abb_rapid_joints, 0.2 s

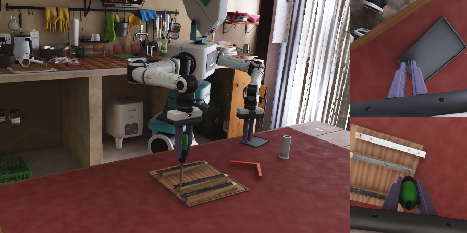R joints 87 110 -85 82 -89 92 5, 219 -697 167, 1 0 -100, -54 -84 0, 30. L joints 80 6 -101 93 -101 78 -150, 379 -42 29, 1 0 -100, 86 51 0, 12. Torso joints 344. Base. Camera 569 -1942 702, -28 91 -29, 95 31 5
T_ROB_R: MoveAbsJ [87.4,110.1,-85.3,82.1,-89.3,92.0,4.8], vmax, fine, tool0;
T_ROB_R: g_MoveTo 30.4;
T_ROB_L: MoveAbsJ [80.1,5.9,-101.0,92.9,-100.5,78.4,-150.3], vmax, fine, tool0;
T_ROB_L: g_MoveTo 11.6;
Set_torso [343.6];
Set_base [0.0,0.0,0.0];

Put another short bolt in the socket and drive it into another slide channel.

T_ROB_R: MoveAbsJ [87.4,110.1,-85.2,82.1,-89.2,92.0,4.8], vmax, fine, tool0;
T_ROB_R: g_MoveTo 20.3;
